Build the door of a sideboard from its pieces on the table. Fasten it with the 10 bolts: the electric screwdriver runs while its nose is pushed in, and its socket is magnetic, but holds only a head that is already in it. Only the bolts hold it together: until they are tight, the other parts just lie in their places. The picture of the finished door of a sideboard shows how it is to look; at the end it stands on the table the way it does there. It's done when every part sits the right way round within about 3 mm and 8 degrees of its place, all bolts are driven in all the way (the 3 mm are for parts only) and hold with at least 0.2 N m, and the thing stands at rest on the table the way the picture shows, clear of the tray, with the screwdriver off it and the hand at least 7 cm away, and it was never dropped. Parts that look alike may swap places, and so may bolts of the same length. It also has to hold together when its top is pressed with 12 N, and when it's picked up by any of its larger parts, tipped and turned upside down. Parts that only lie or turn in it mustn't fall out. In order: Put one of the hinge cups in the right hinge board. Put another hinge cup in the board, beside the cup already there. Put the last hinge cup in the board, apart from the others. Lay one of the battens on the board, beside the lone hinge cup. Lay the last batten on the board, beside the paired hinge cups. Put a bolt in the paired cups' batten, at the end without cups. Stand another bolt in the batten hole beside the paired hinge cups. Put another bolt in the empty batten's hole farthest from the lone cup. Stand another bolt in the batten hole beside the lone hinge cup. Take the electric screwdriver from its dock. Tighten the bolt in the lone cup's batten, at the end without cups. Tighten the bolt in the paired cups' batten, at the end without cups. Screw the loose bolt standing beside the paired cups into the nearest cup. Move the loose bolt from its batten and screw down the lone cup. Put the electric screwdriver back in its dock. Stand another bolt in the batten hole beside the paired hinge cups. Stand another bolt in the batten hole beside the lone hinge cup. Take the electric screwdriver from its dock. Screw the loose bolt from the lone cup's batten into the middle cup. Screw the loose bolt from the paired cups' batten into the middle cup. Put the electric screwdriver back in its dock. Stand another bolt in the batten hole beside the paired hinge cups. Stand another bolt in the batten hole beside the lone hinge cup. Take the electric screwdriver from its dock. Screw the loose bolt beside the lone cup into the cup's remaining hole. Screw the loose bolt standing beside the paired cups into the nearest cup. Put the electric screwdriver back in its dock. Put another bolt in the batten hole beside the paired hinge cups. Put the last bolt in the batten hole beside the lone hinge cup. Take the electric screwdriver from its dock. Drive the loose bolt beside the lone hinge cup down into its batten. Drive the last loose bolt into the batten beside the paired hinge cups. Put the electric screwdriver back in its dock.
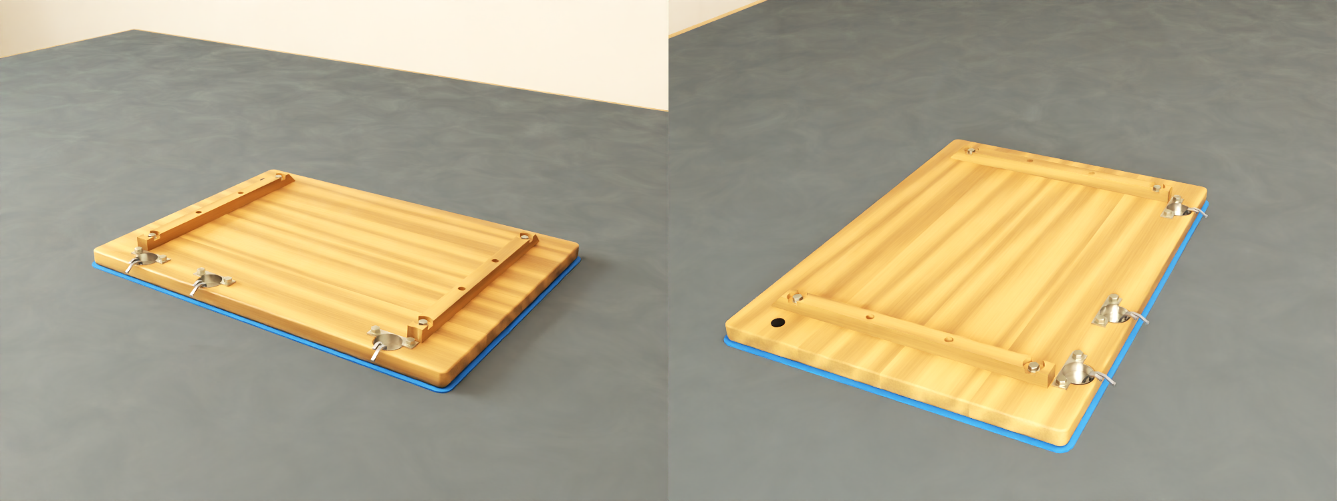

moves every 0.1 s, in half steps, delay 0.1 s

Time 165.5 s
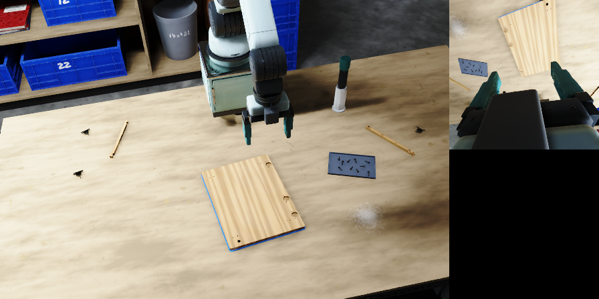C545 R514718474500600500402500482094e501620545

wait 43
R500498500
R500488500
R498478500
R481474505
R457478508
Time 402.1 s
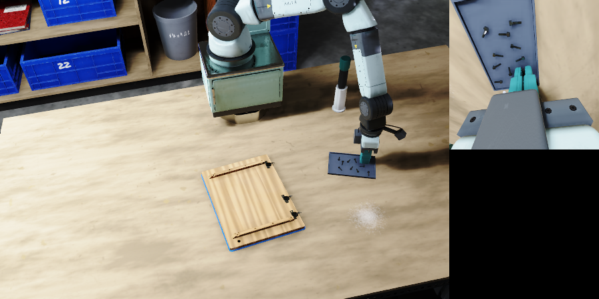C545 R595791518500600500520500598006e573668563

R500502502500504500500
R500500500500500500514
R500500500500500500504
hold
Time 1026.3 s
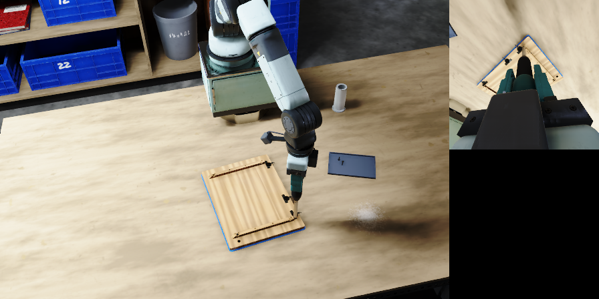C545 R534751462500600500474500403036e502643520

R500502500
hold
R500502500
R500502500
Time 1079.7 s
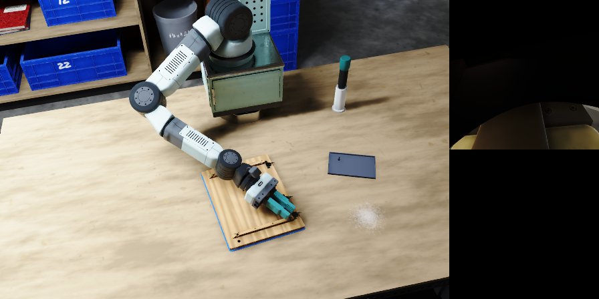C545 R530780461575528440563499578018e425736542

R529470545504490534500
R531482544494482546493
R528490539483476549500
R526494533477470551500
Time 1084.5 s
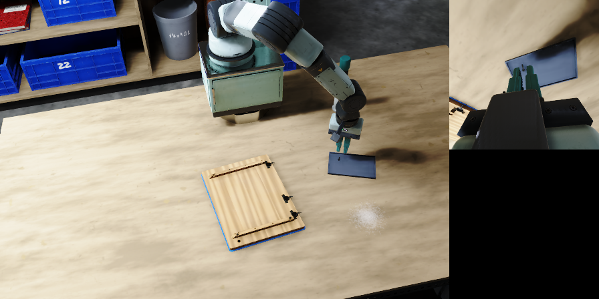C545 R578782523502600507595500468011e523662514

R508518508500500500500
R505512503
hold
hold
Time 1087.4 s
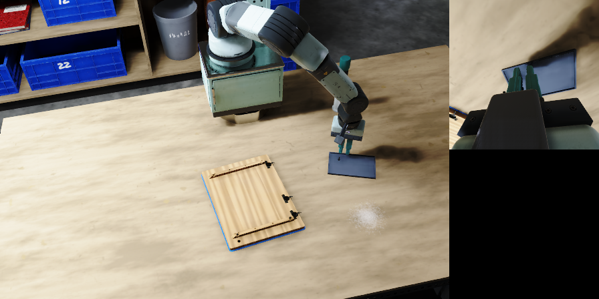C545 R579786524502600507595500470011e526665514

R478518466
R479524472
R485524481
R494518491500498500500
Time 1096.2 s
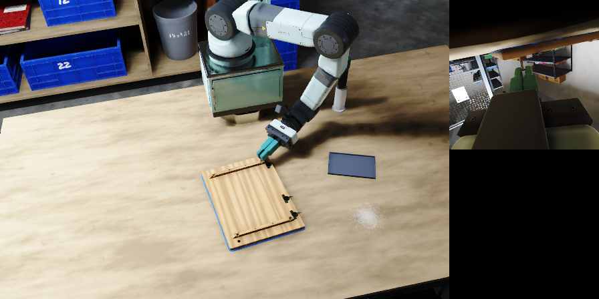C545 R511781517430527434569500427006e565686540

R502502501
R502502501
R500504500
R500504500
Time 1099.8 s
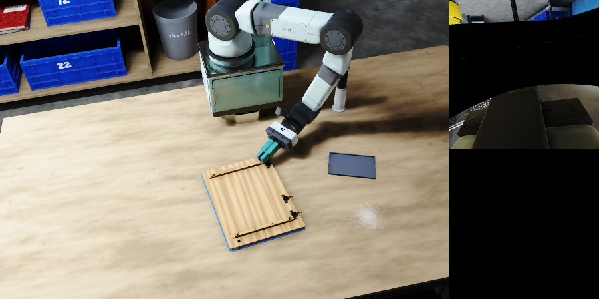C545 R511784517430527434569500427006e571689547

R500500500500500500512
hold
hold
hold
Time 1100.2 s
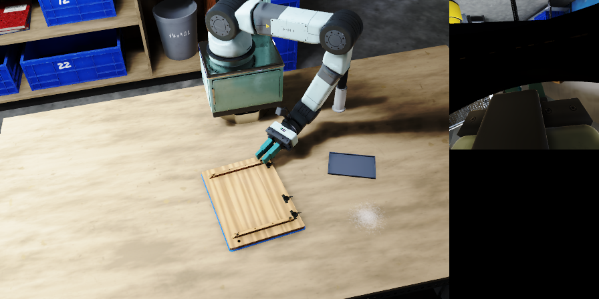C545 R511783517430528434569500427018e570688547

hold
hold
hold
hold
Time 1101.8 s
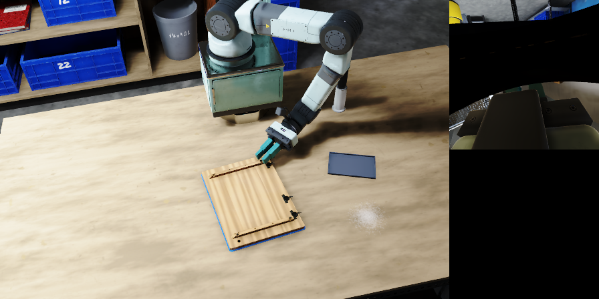C545 R511783517430527434569500427018e570688547

hold
hold
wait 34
R502496500
R503486503
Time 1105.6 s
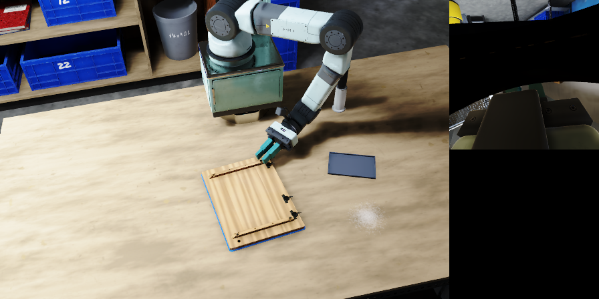C545 R511783517430527434569500427018e570688547

R510472508
R522458513501500498500
R533446519506500492500
R546440528515500484500
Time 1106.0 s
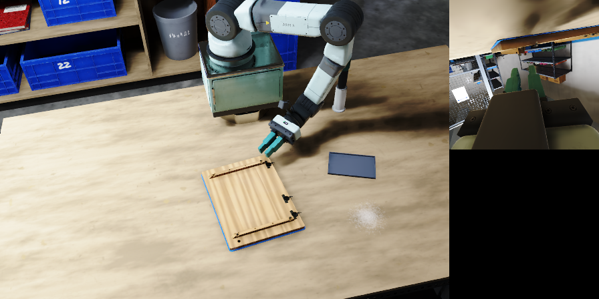C545 R514777519430529434569500427018e570682549

R558436536523500476540
R567434540528500471540
R570438543528500471540
R573440547530500470530
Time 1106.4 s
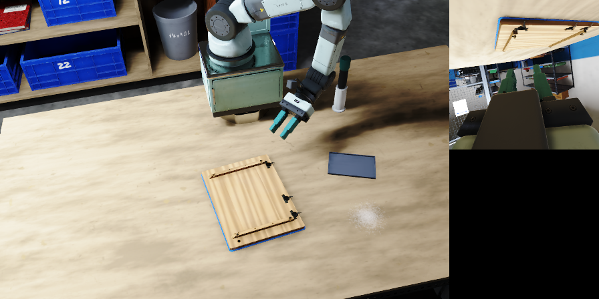C545 R527763527438552441569500427041e562656552

R573444549532500470500
R575446550532500468500
R579448555532500468500
R580450559532500470500
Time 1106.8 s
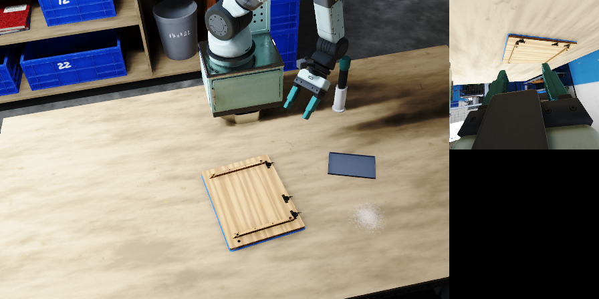C545 R542751537453575455569500428063e545632557

R578452562532500470500
R574458563530498470500
R575460567530498470500
R574462571530500470500
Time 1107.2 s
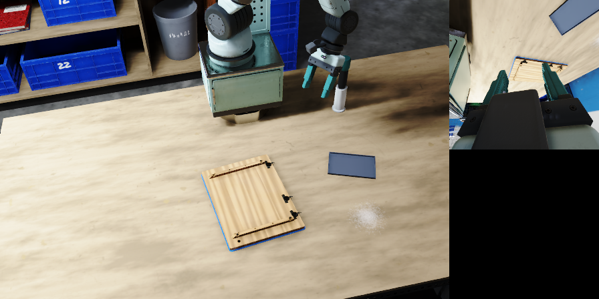C545 R558742551471592472570501429063e531621562

R570466572528500471500
R569468574526500471500
R565472575525500476500
R563474576522500480500
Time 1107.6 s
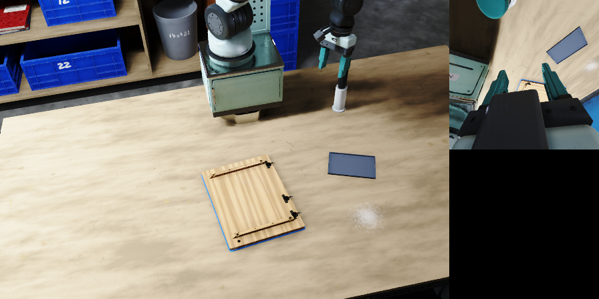C545 R572734566491599490571499429063e523616566

R559478575517498484500
R549482567
R538488557
R530494548
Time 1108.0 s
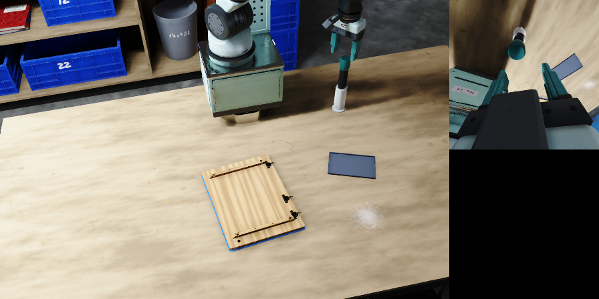C545 R584730580500600499571499430063e524616567

R521500536
R513502522
R507504511
R503502503
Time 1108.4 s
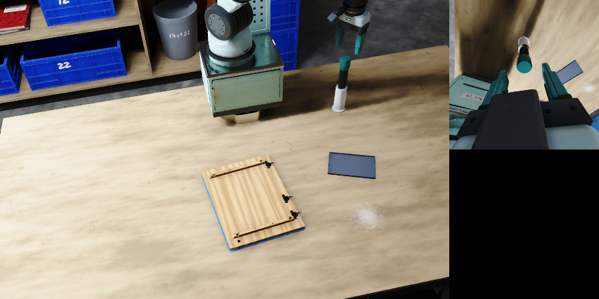C545 R588730587500600500571500430063e528617569

hold
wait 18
R500504500
R500512498
R497526497
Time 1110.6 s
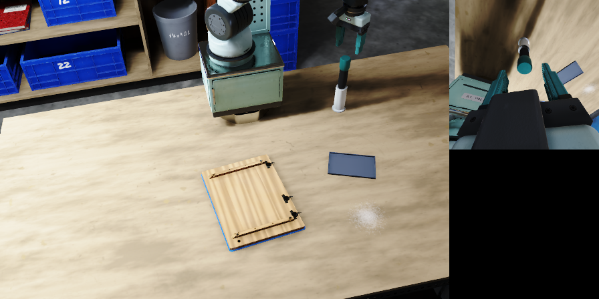C545 R588730587500600500571500430063e529618569

R495540497
R493550497
R495554497
R495556497
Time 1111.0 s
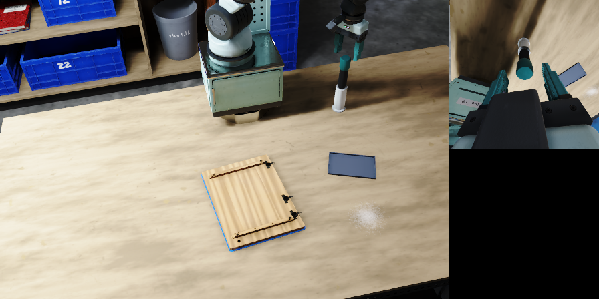C545 R587738587500600500571500430063e534620568

R495556495
R497552495
R500544498
R500530500
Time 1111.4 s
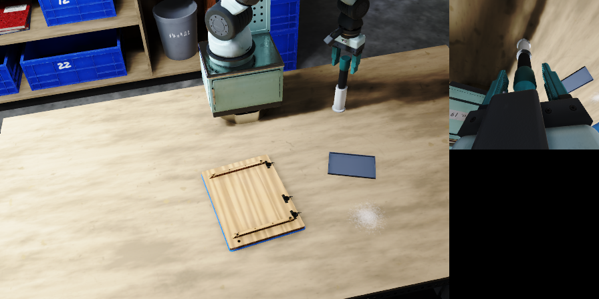C545 R586749586500600500571500430063e541625567

R500520500
R500510498
hold
R500502500
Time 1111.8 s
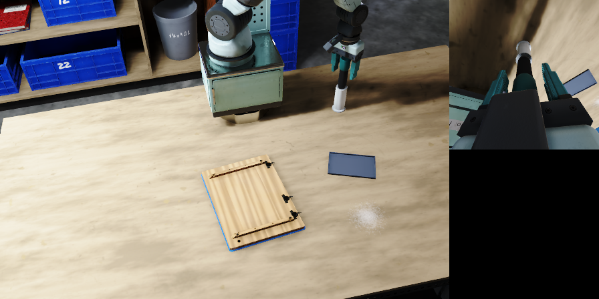C545 R586754586500600500571500430063e545628567

R500500500500500500460
R500500500500500500460
R500500500500500500460
R500500500500500500460
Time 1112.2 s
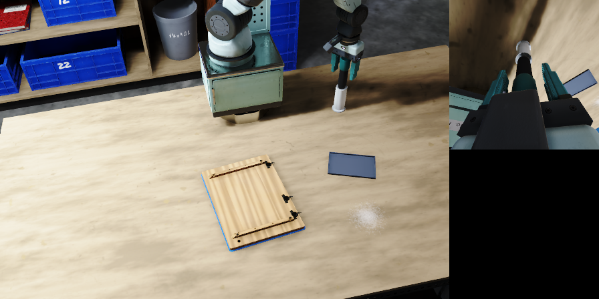C545 R586754585500600500571500430058e545628567

R500500500500500500460
R500500500500500500490
R500500500500500500490
R500500500500500500490
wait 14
R500496500
R500492500
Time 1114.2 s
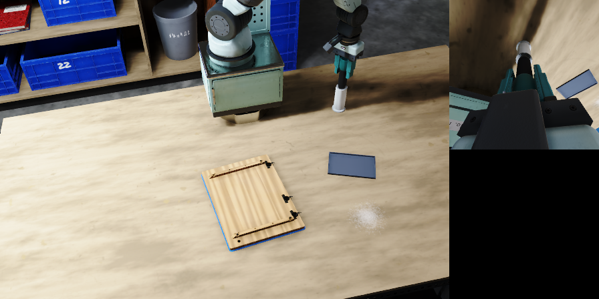C545 R586754586500600500571500430035e545628567

R500482500
R500470500
R500454500
R500442500
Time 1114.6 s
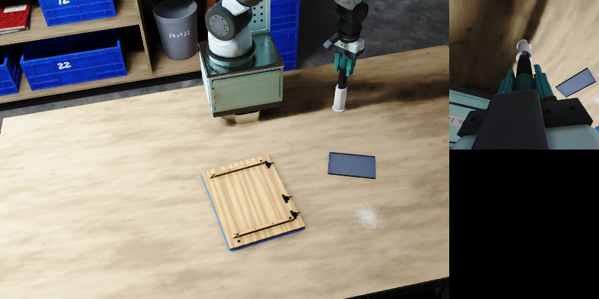C545 R586751586500600500571500430035e542626567

R500434502
R500432502
R499434494500504500500
R492428481500510500500
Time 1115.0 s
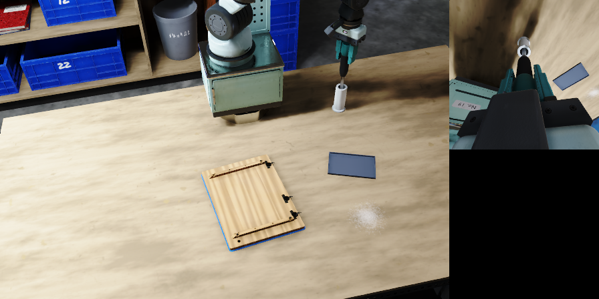C545 R586738586500600500571500430035e533620568

R482428467500524500500
R471442453500544500500
R462460445500560500500
R458476442500564500500
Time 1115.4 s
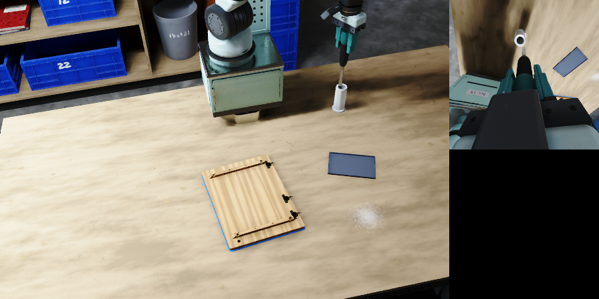C545 R582724579500600500557500418035e520613571

R455486441500564500500
R450492436500568502500
R448496436500568502500
R447500439500566500500
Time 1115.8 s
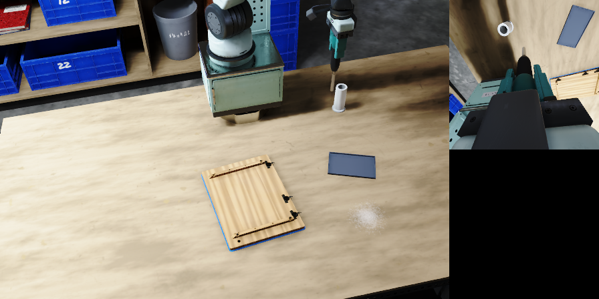C545 R573721567500600500513500401035e511610576

R445502441498564500500
R443506440498566500500
R443508441500566500500
R440510444500566500500
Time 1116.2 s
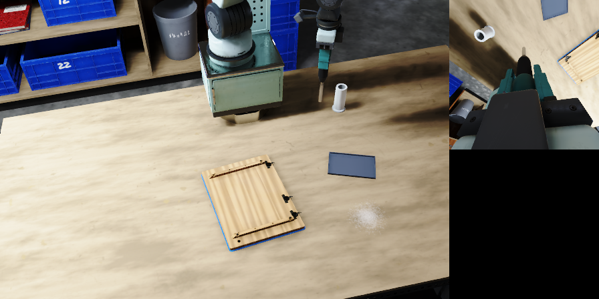C545 R561722554500600500466500406035e505608579

R440512446500566500500
R440516446500566500500
R439518449500564500500
R434520448500566500500
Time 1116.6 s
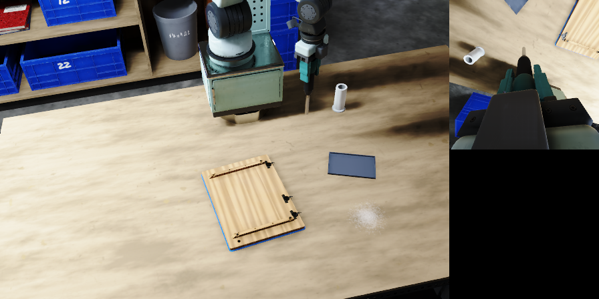C545 R549725543500600500426500433035e503608578

R435522452500564502500
R432524454500566502500
R432526454498566500500
R436530455498564500500
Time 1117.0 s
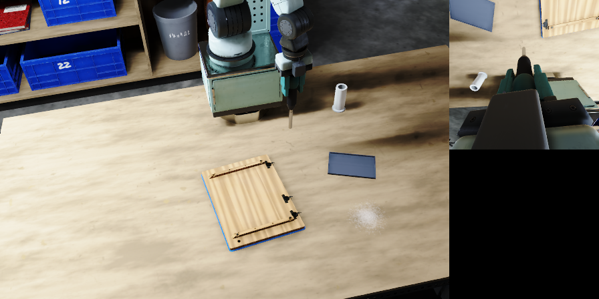C545 R534730532500600500403500476035e501609573

R437534457500564500500
R437536461500560500500
R441536467498552500500
R450538473498540500500
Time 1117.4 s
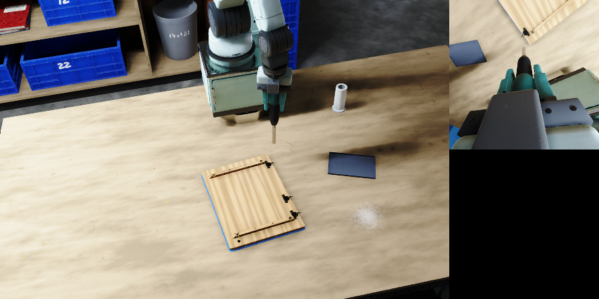C545 R521737524500600500403500522035e500611565

R462538478500524500500
R474534484500512500500
R485526489
R495518495
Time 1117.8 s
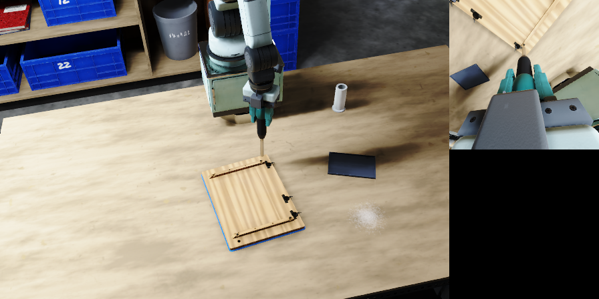C545 R512745519500600500409500542035e500614555

R500508498
hold
hold
R500498500
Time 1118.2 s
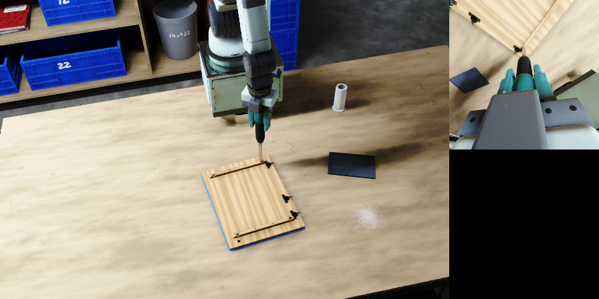C545 R511748518500600499409500542035e501616552

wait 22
R500500502
R500504502
R500504500
R500504500
R500502500
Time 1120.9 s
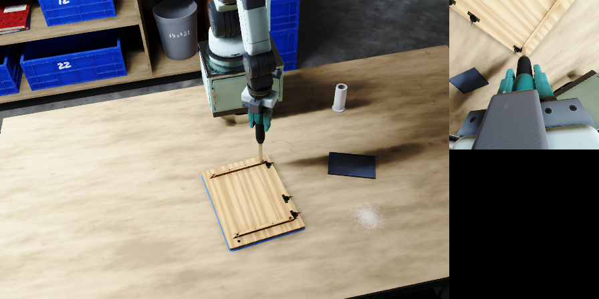C545 R511749518500600499409500542035e501616552

R500502500
R500500500500494500500
R500500500500480502500
R500500500500468502500
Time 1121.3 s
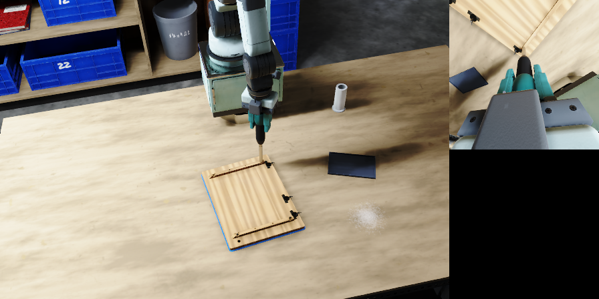C545 R512750518500600499408500539035e501617551

R498502500500462500500
R498500500500460500500
R498500500500460502500
R500500500500460502500
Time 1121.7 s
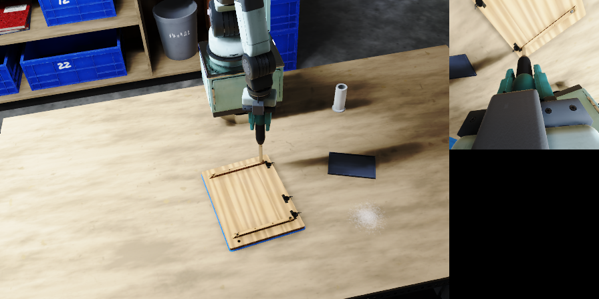C545 R512750518500600499401501512035e499617550

R500500500500462502500
R498500500500462500500
R498500500500462500500
R498500500500460502500
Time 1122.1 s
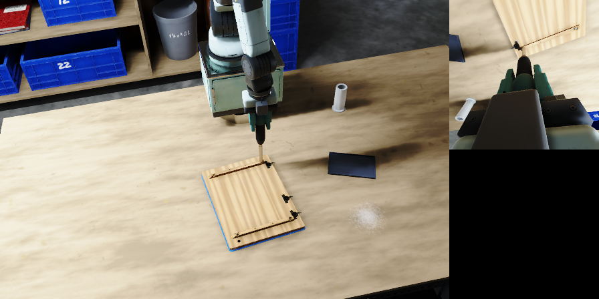C545 R511750518501600499401501484035e497617550

R500500500500460502500
R500500500500462502500
R498500500500462502500
R500500500500462502500
